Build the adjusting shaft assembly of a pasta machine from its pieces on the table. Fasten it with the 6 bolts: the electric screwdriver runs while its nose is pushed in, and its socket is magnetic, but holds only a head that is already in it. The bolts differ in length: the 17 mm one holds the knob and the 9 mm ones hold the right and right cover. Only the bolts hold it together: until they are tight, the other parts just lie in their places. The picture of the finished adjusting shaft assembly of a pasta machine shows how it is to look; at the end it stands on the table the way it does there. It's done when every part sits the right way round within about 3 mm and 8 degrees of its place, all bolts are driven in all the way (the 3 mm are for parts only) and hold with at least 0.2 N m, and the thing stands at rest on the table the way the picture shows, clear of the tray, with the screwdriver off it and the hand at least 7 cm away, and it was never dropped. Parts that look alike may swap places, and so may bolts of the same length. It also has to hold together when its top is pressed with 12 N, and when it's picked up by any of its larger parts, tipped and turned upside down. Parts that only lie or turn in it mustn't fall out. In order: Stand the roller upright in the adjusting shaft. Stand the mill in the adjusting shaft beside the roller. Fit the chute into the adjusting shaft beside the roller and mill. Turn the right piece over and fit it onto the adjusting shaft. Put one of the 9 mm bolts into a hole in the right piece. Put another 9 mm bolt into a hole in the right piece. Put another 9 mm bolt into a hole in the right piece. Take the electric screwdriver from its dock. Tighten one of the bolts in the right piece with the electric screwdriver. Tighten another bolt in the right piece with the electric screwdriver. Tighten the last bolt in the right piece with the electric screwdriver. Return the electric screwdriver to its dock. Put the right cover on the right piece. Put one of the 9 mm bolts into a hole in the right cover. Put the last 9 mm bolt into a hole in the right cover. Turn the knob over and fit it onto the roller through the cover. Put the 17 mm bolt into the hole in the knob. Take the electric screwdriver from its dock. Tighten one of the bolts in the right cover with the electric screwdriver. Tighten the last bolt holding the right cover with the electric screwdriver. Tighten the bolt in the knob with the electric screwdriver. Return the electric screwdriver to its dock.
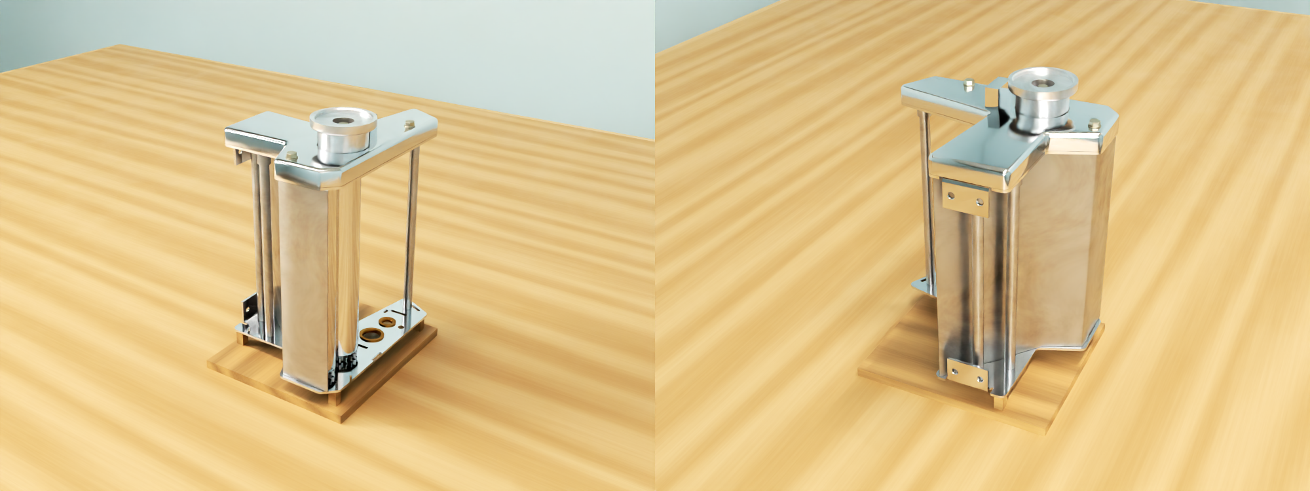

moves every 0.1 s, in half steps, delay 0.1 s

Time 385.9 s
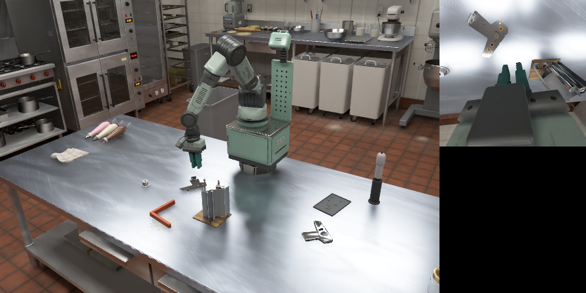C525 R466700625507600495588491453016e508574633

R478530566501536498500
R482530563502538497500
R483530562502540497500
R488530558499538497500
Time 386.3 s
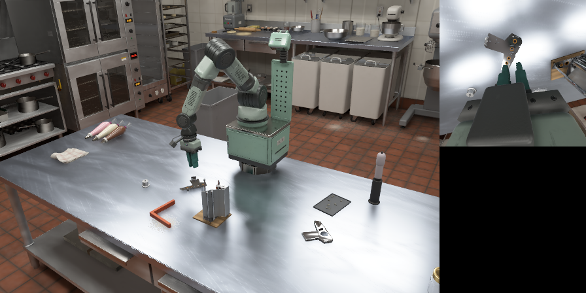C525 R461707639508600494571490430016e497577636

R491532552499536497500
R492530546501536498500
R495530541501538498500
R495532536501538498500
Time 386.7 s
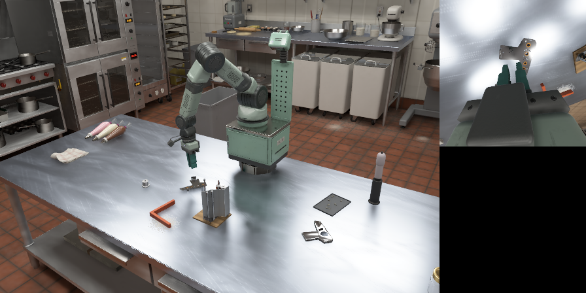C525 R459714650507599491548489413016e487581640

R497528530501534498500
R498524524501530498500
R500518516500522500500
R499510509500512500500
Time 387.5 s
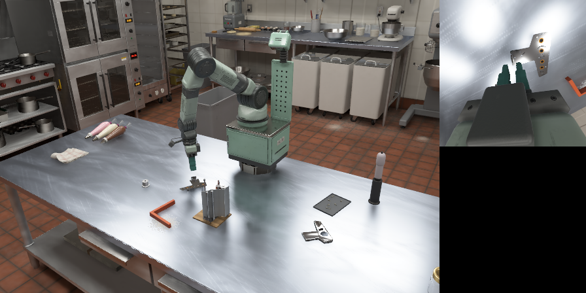C525 R458721657506599490521489403016e477587643

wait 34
R500500500498500499503
R500506500
R498512499
R499522497502500501495
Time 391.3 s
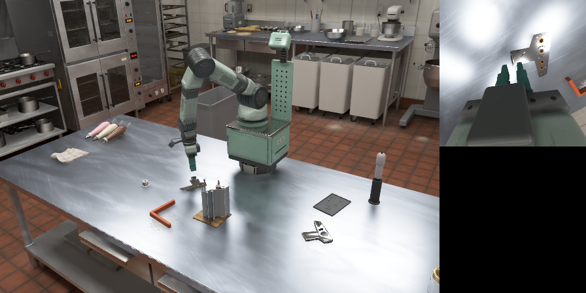C525 R458722657506599489521488403019e477587643

R500530496
R499534497
R499536497
R499530497
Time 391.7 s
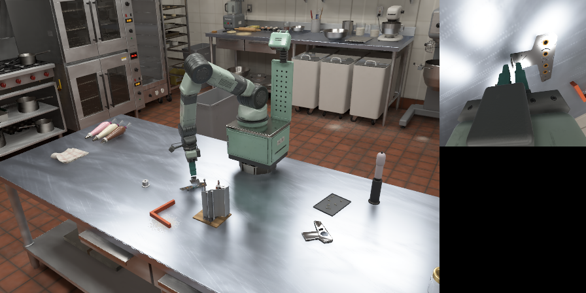C525 R458728656506599490521489403014e474592641

R500522500
R500514500e497518489
R500510500
hold
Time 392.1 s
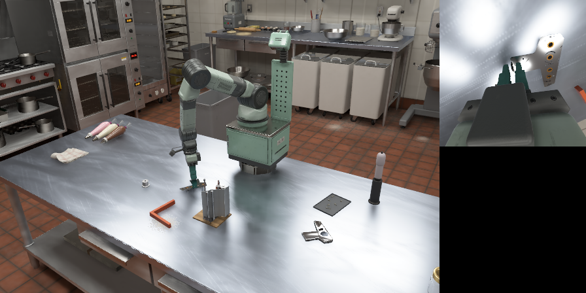C525 R458733656506599490521489403014e471597640

hold
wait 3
R500500500500500500486
hold
hold
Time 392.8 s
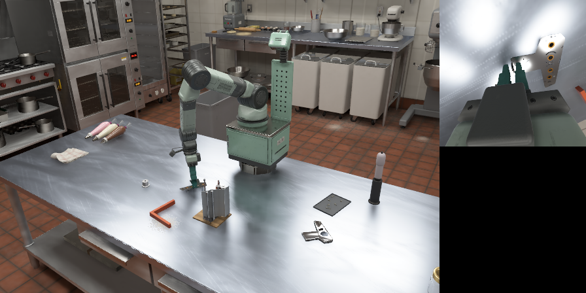C525 R458733656506599490521489403011e471598639

hold
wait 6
R500496500
R500490500
R497484501500496500500
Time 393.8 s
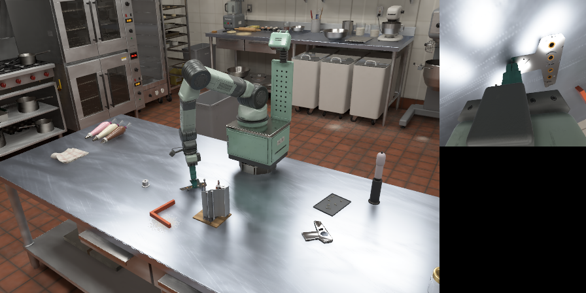C525 R458733656506599490521489403001e471598639

R495480501500492500500
R492480498500486500500
R488484493498476499500
R481490489499470497500
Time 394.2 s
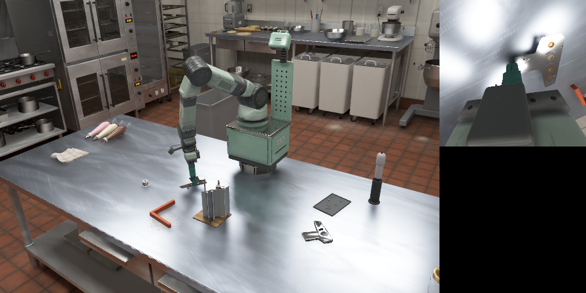C525 R457729656506599490527489404001e473594640

R478496485500466500500
R478498483500464500500
R477498480500462500500
R477500480500462500500
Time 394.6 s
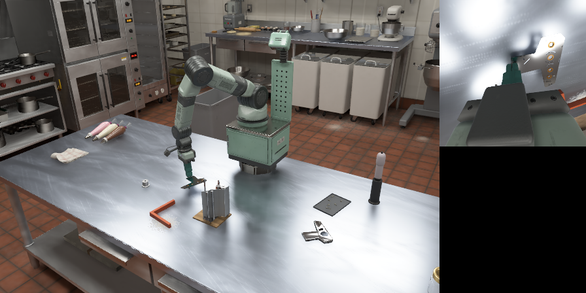C525 R453728653509599492550489414001e474595638

R475500479500462500500
R476500477498464499500
R479500476498464499500
R481500477499464502500
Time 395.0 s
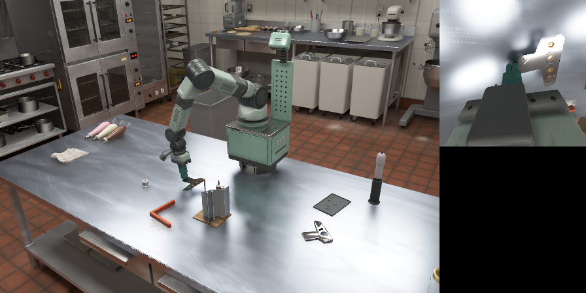C525 R447728648511599495572488432001e475597635

R481502477499466502500
R482506478500472500500
R487510486500480500500
R493514492500486500500
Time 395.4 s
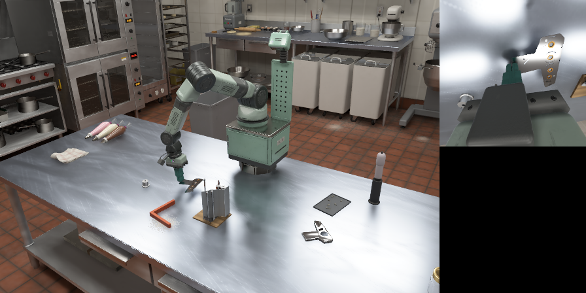C525 R443728643512599498587489452001e476600632

R496516495
R499514497498498499500
R500510500
R500504500500500500500
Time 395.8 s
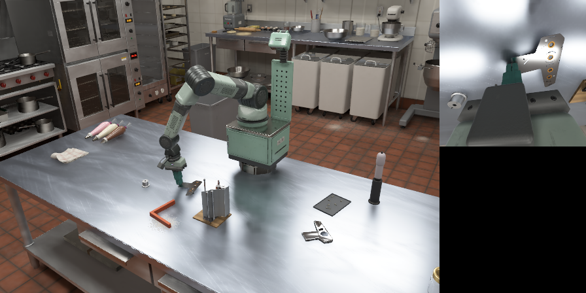C525 R442732642512599499590488458001e475603632

hold
R500500500
hold
hold
hold
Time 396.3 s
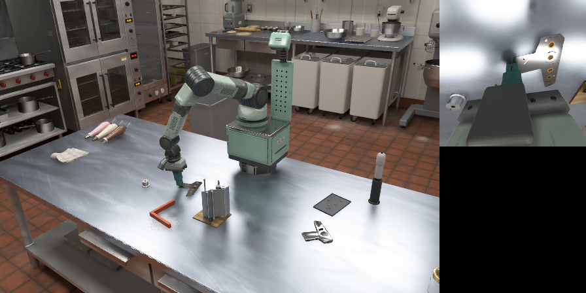C525 R442733642512599499590489458001e474603632

R500502500
R500504500
R500506500
R500498500
hold
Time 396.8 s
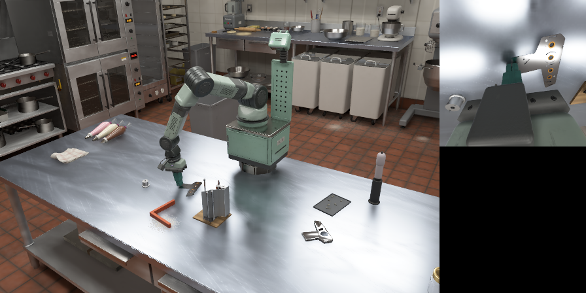C525 R442733642512599498590488458001e474604632

hold
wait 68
R500500500500500500514
R500500500500500500513
hold
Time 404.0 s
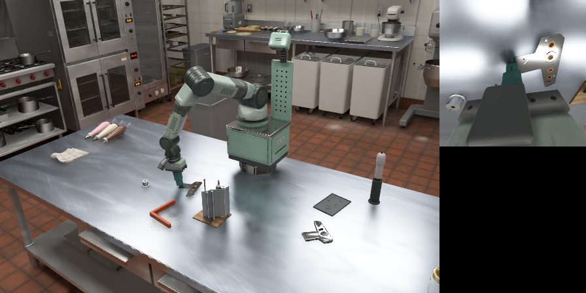C525 R442733642512599499590489458001e474604632

hold
hold
hold
R500496500
R500490500
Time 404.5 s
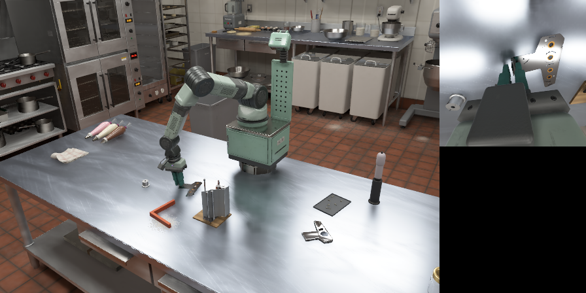C525 R442733642512599499590489458014e474604632

R500478500
R501466498
R506460497501500505506
R509462496503500511500
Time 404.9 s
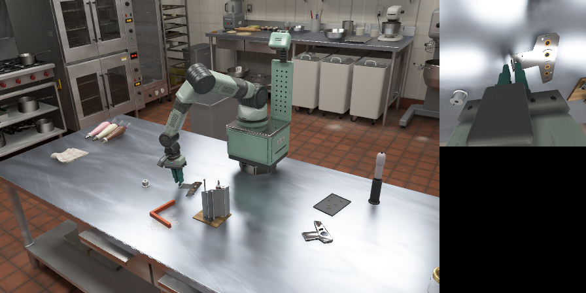C525 R442728642512599499590489458014e476600632

R511470493505500519500
R516482488507498527500
R520490489510498531500
R523492488511500534500
